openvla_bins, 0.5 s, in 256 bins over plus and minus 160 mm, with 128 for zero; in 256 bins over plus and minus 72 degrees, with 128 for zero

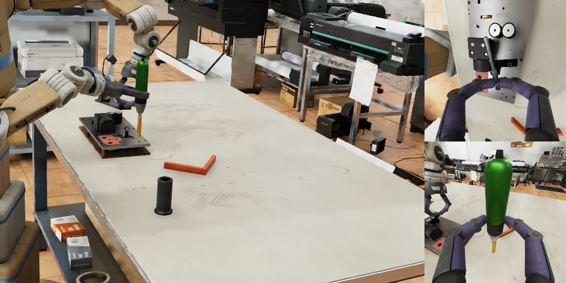R -203 -137 1698, 64 6 77, 72 29 -63, 27, tips 0 -22 145, 0 22 146. L -291 -116 2008, -34 92 20, 80 17 57, 1, tips 0 11 130, 0 -7 129. Base. Camera 1457, 8 -94 -33

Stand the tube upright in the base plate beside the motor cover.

128 128 128 128 128 128 25 128 128 128 128 128 128 128 140 116 119 134 130 0 128 128 128 128 128 128 128 128 128
